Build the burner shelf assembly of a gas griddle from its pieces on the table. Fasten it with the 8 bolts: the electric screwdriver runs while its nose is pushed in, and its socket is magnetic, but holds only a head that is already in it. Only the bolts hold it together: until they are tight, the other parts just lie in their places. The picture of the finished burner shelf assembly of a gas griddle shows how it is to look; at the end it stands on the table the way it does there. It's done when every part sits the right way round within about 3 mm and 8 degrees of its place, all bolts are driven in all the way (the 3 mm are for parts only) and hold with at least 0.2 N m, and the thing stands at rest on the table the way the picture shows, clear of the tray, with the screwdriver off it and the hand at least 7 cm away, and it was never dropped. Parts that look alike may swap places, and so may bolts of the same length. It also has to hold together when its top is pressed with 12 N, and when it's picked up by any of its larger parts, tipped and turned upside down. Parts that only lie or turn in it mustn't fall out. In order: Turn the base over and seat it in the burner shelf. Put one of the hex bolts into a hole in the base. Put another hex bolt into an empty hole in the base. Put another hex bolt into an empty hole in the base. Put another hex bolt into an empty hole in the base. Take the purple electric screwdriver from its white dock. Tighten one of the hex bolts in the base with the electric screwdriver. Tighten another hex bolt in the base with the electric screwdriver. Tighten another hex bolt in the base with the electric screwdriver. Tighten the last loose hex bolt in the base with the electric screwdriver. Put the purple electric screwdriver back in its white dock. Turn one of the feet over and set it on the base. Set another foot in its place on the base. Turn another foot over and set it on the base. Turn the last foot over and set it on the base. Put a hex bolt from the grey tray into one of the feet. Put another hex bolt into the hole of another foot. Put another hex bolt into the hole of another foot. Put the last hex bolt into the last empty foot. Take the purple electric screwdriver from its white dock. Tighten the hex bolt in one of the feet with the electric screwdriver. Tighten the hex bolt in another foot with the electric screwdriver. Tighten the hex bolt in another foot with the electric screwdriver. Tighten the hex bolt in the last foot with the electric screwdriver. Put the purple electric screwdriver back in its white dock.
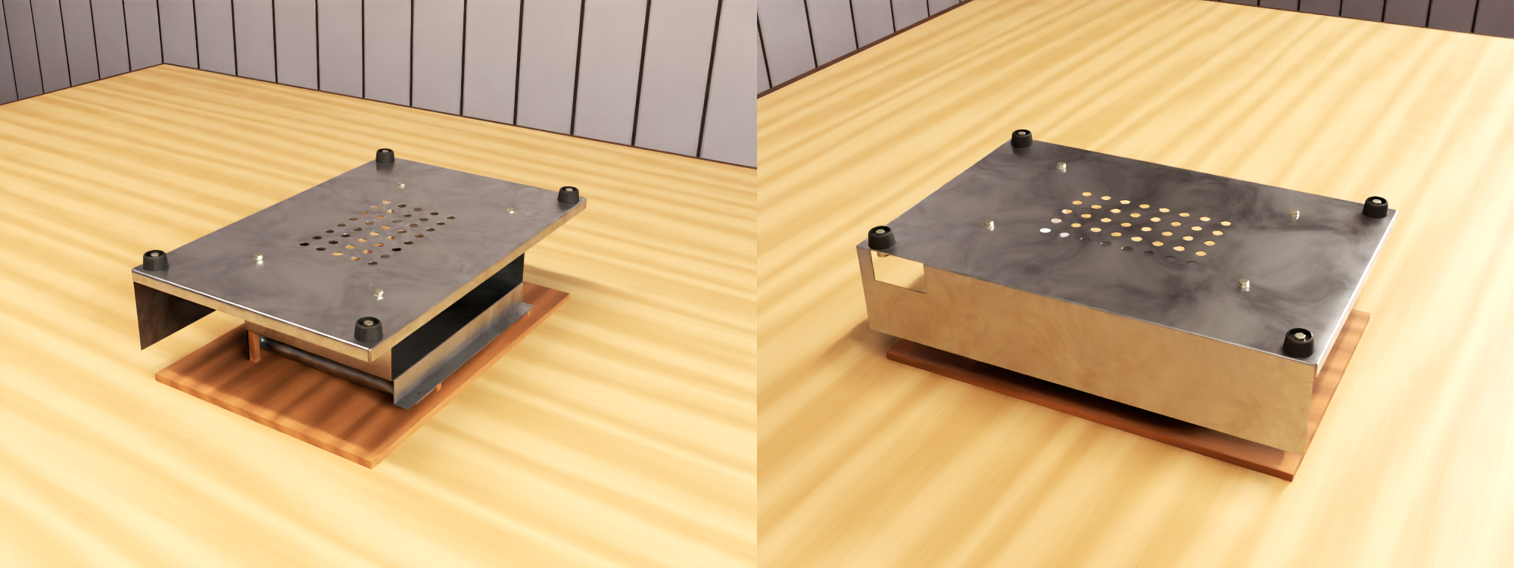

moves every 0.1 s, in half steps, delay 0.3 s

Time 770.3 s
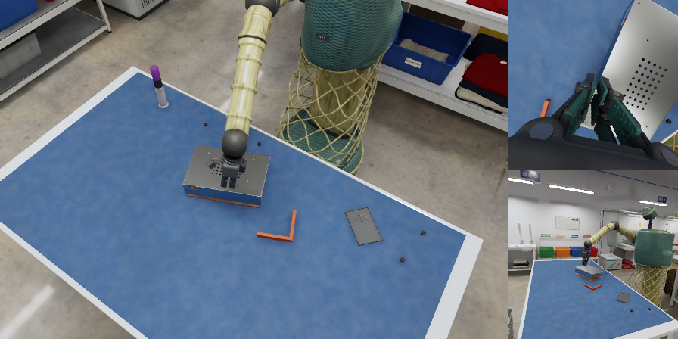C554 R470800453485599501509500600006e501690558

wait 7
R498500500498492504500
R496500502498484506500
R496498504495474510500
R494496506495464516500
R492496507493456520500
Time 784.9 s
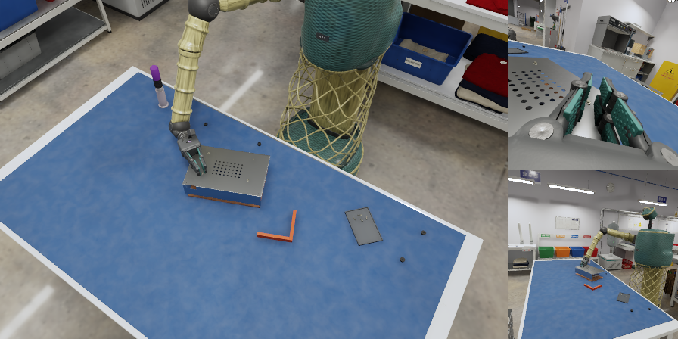C554 R441815481544505411410502456015e448709584

hold
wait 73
R500492500
R500480500
R500468502
R500460504502504500504
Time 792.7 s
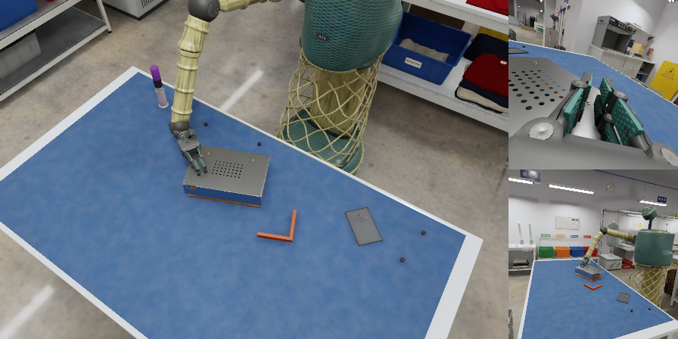C554 R441815481544505411410502456015e448709584

R493464510508512503500
R487474521516524503508
R482482537522536503500
R477484551528542504506
R470482564534544508500
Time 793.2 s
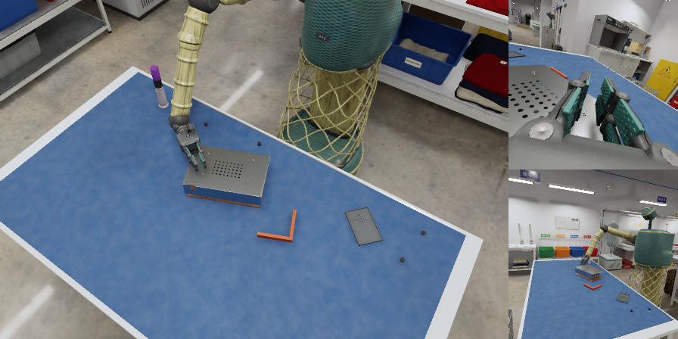C554 R440808482540508409409502460019e449700587

R463480576541546513506
R459478584545544517500
R458478588547540519504
R456478589549534523500
R454476591550530525505
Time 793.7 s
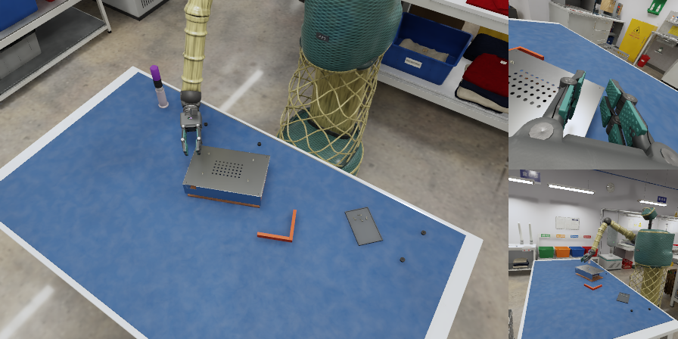C554 R432803497502535406400502498039e458673593

R454474591550526525500
R456472591549524523505
R456472591547522521500
R456472591545520517504
R456472589541522511500
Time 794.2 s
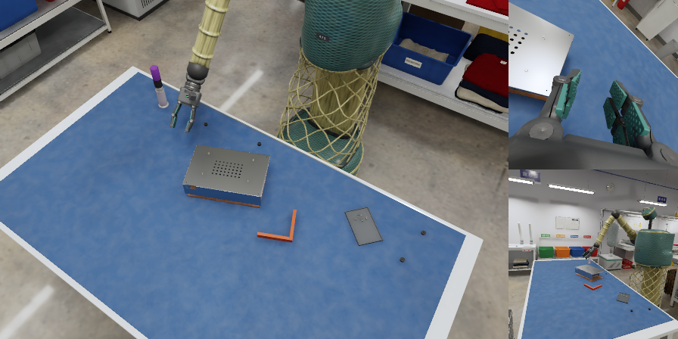C554 R420797522466567435406475523048e489652588

R456474591536524502505
R458476590530526496500
R456474589526526494503
R456474589525528490500
R456472589521530487500
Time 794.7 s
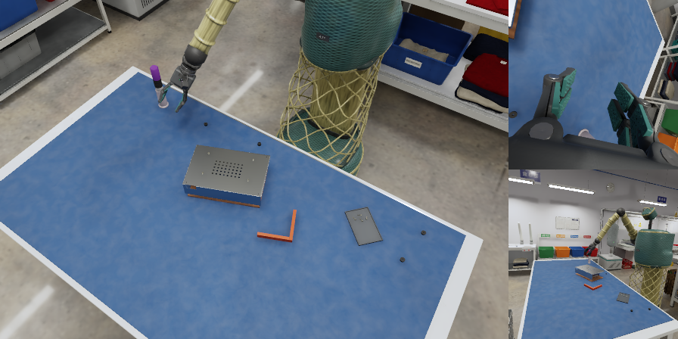C554 R408790547448580472415454527064e504646586

R458474590517532481500
R458472590512534477500e407474608
R458474586502536470500e400482622
R459476580490538463500e406492620
R468480566482536461500e412500619
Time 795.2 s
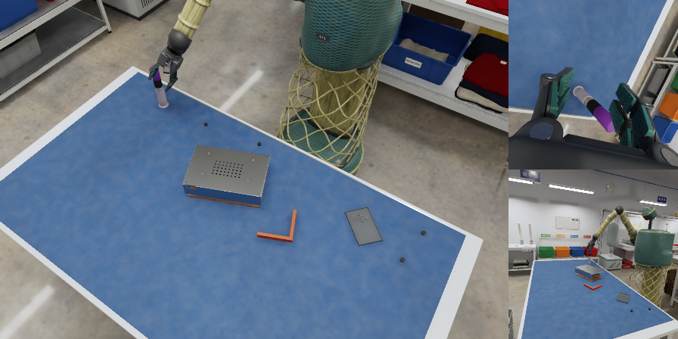C554 R397783570452588500419455538068e490638604

R475486550480530463500
R479496539484524469500
R484510531490520475500
R491520517495512486500
R498526504
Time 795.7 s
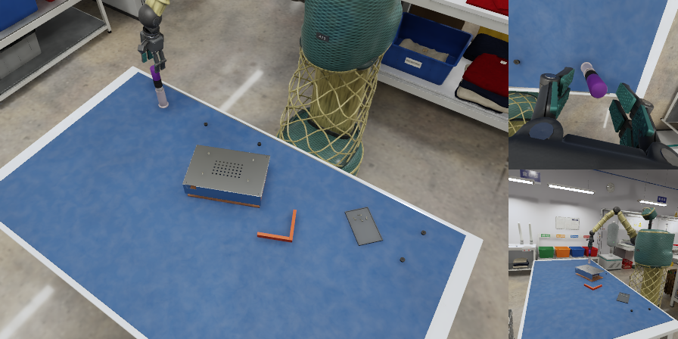C554 R387777591484598506426484566068e465635637

R502520498
R502508500500500500500
hold
hold
hold
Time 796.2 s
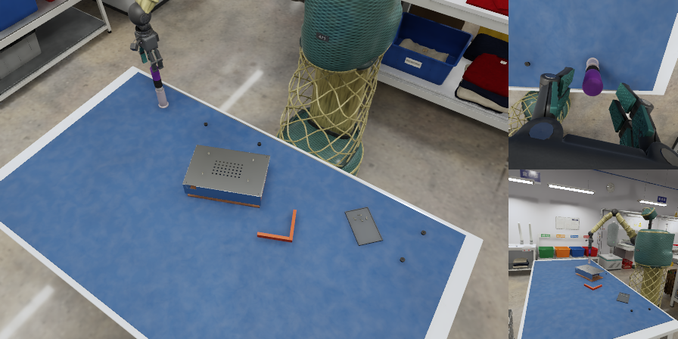C554 R384782596500600501434499575068e455640646

hold
hold
hold
hold
hold
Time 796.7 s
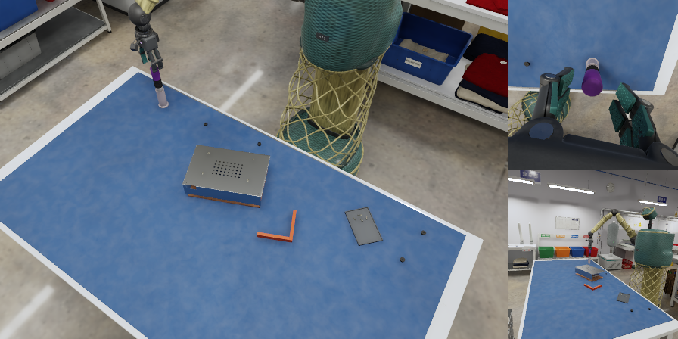C554 R384782596500600500434499575068e455641646

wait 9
R502504498
R502518498
R502534496
R502546498
R502554500
R502558500
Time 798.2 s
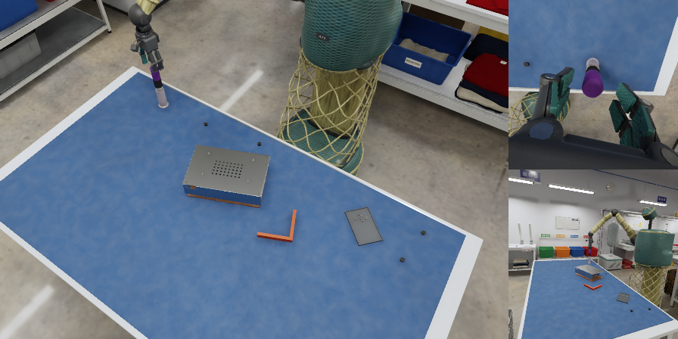C554 R384784596500600500434499575068e454641645

R502556500
R502554500
R502548500
R500536500
R500524500
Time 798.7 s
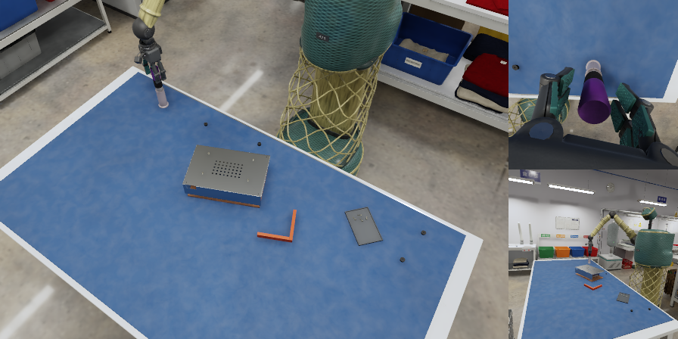C554 R385799596500600501434499575068e448649640

R502510500
hold
hold
R500498500500500500460
R500498500500500500460
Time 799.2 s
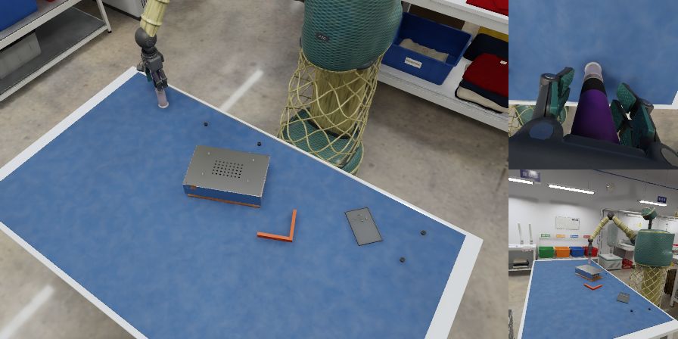C554 R384808596500600501434500575068e444654638

R502500500500500500460
R502500500500500500460
R502500498500500500490
R502500498500500500490
R502500498500500500490
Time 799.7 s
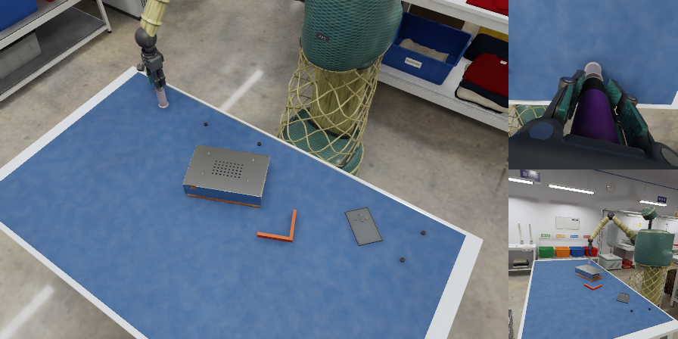C554 R384807596500600500434500575034e444654638

hold
hold
hold
hold
hold
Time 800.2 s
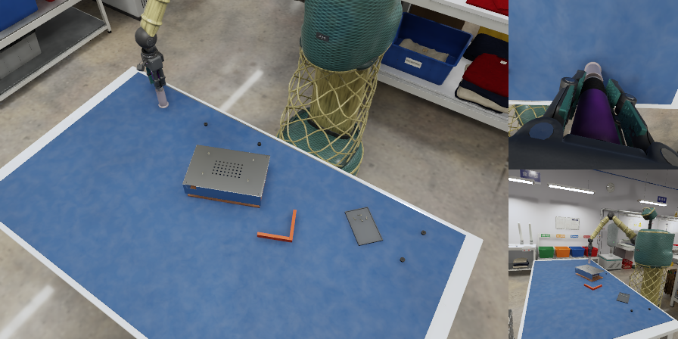C554 R384807596500600501434499575034e444654637

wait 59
R502488500
R502470500
R502444500
R502422500
R502410498
R500404498
R505410490
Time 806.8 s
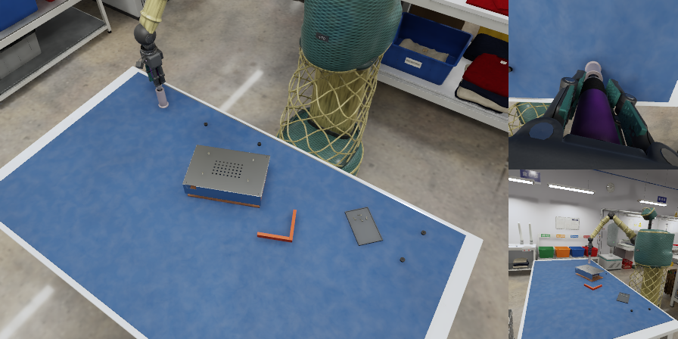C554 R384802596500600500434500575034e447651640

R516424475500500498500
R529450450500498496500
R543478427502494496500
R549494417502492496500
R552498415502492496500
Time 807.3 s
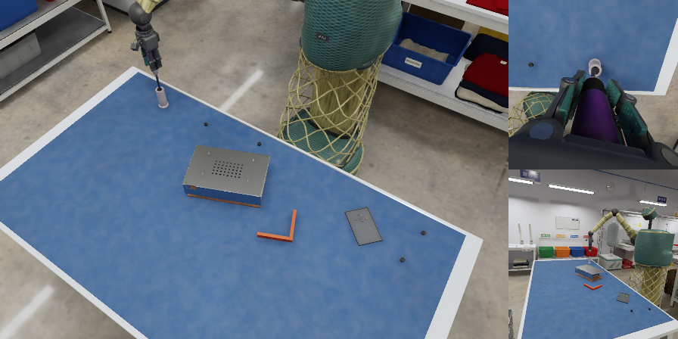C554 R386779594500600500434500575034e457639645

R552498415502492496500
R554498415500492498500e515508455
R554500415500492498500
R554498415500490498500
R554498415500490498500
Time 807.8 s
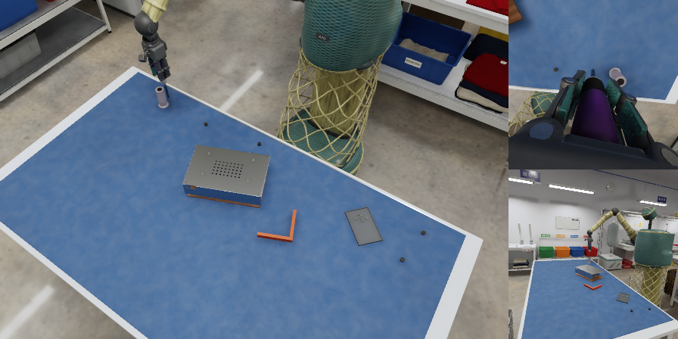C554 R399776572504600503429501570034e463639631

R552496415500492500500
R550496415498492500500
R552498413498492500500
R552498415498492500500
R552498415498492498500
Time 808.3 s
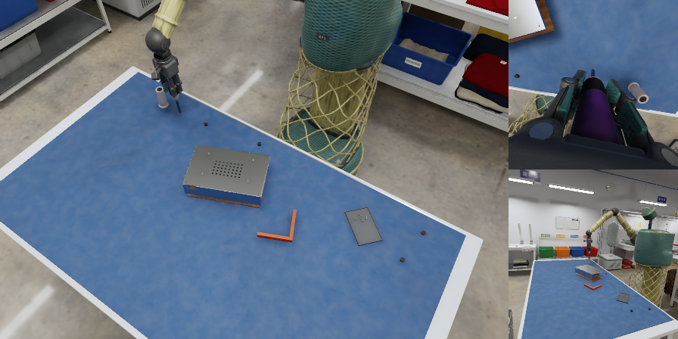C554 R413777549505600504423501564034e469642617

R552496415496494498500
R552498415496494498500
R551498417496494498500
R551496417496496498500
R545498427496498498500
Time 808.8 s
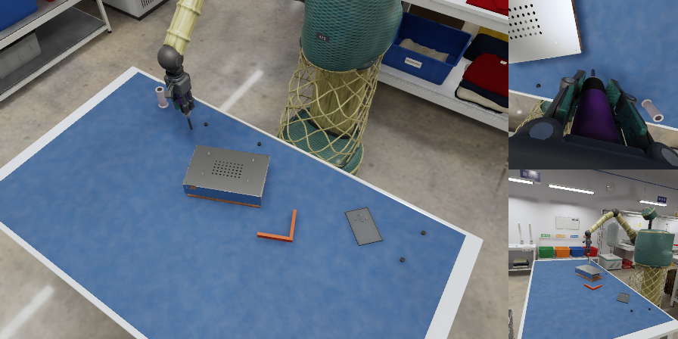C554 R426777527505600503419502559034e476646604

R538500438496500496500
R525508461
R511518483
R504516496498500500500
R502506500
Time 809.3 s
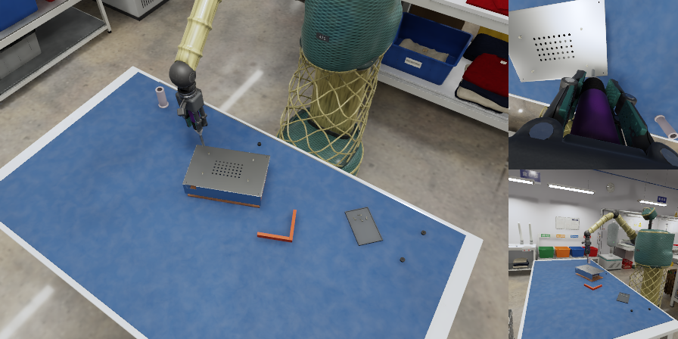C554 R441778504508600501417506556034e481652593

hold
hold
hold
hold
hold
hold
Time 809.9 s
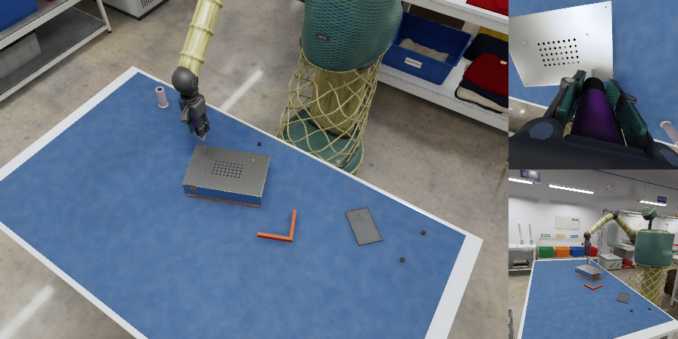C554 R442781502509600500417507555034e481655591

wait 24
R502496502
R506498506
R507500508
R508502506
R506506502
R504508500
R502508500
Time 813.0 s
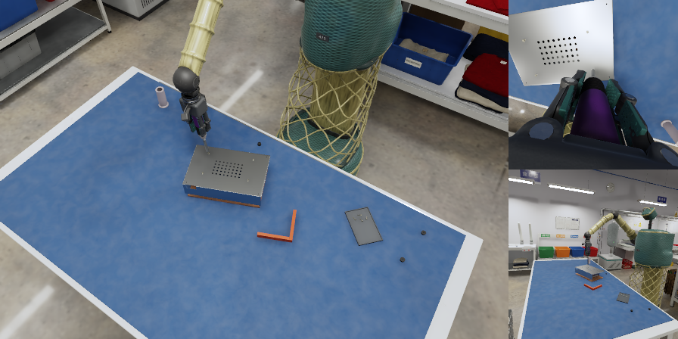C554 R443781503508600500417507556034e481654591

R502504500
hold
hold
hold
hold
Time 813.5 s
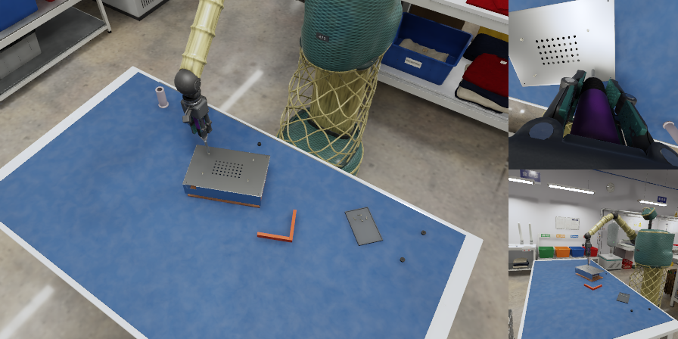C554 R444784503509600500417507556034e481655590

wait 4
R500498500
R500500500
R500502500
R500502502
R500502502
hold
hold
hold
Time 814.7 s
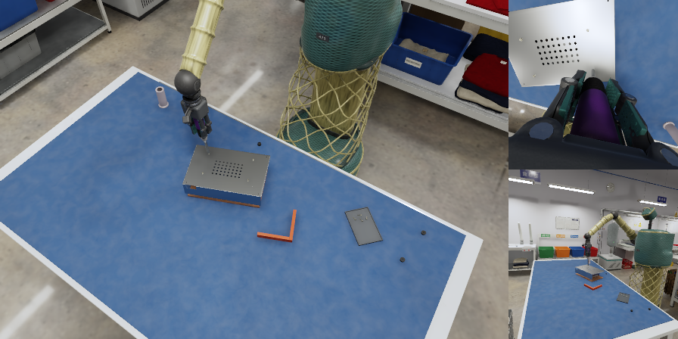C554 R444785503509600500417507555034e481655590

hold
hold
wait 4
R504498500500500502500
R506496498500500504500
R510494499502500506500
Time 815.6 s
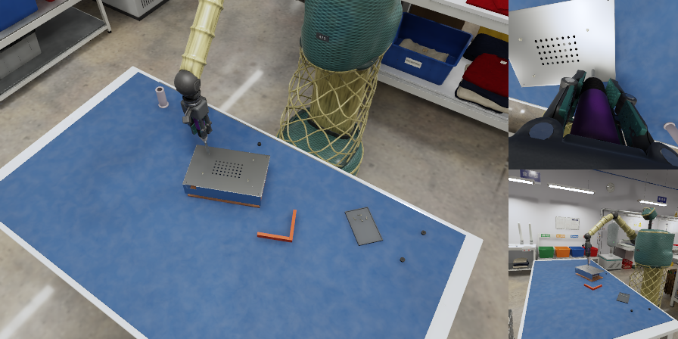C554 R444785503509600500417508555034e480655590

R512494499501500508500
R512494501499500508500
R512496501499500508500
R510496501499500508500
R508496501
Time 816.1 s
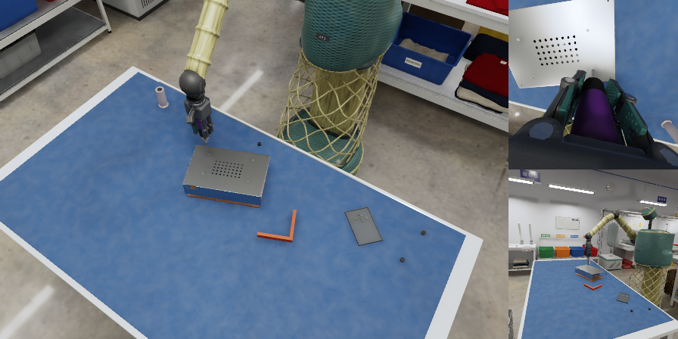C554 R446785503504600500417503556034e485654589

hold
R500496500
hold
hold
hold
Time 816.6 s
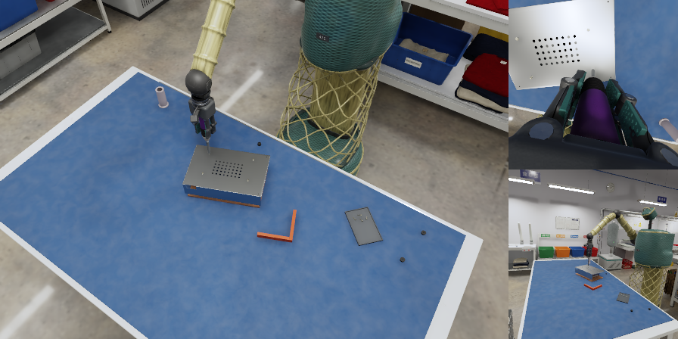C554 R448784503499600500417500556034e490652588

hold
hold
hold
hold
hold
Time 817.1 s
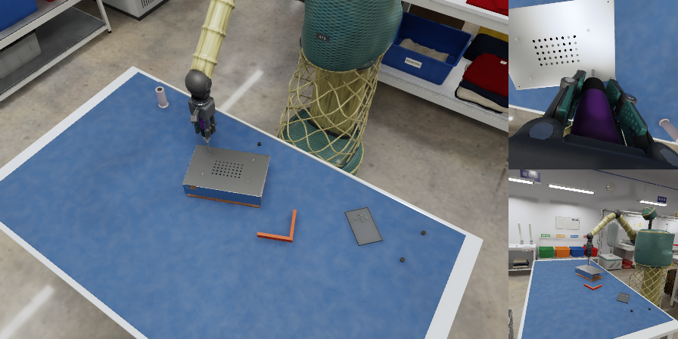C554 R448785503500600500417500556034e490652588

R502498500
hold
R500500500
hold
hold
R502500502
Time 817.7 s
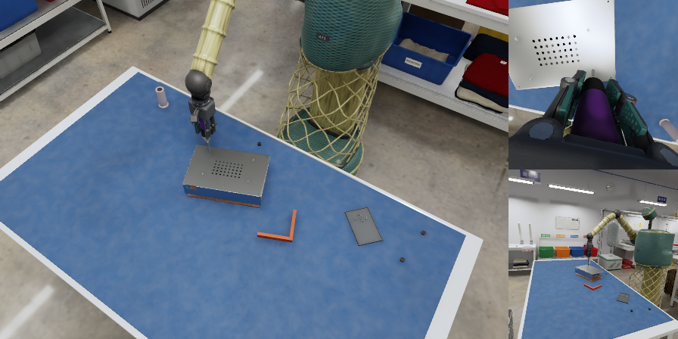C554 R448785503499600500417500556034e490652588

hold
hold
hold
hold
hold
hold
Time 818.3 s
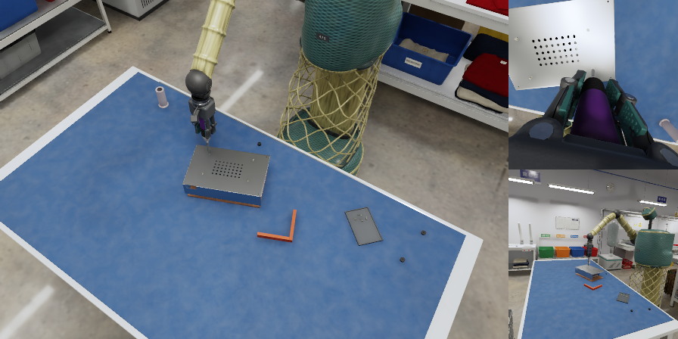C554 R448785503499600499417500556034e490652588

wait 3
R500504500
R500506500
R502508500
R502508500
hold
hold
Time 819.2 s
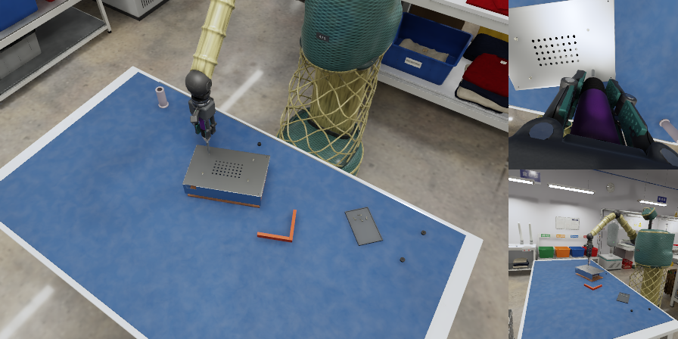C554 R448785503499600500417500556034e489652588

R500506500
hold
hold
hold
hold
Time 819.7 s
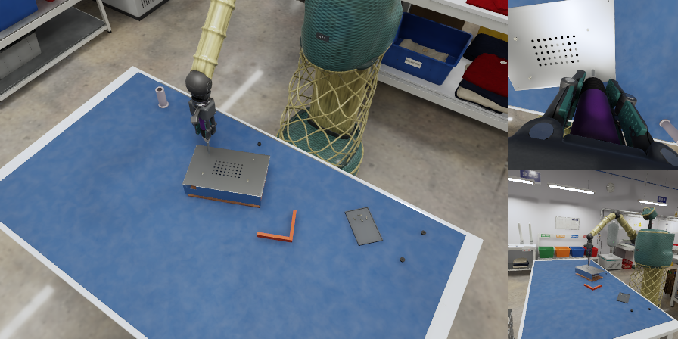C554 R448786503499600500417500556034e490652587

hold
hold
hold
hold
hold
